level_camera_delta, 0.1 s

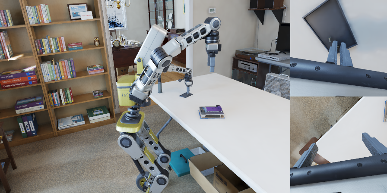R 313 303 1115, 0 100 0, 16 0 99, 110. L 359 794 2036, 1 100 0, -2 0 100, 8. Base. Camera 1580, -3 37 93, 100 8 0

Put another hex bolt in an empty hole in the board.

R500500500 L500510500500501500501 B500500500
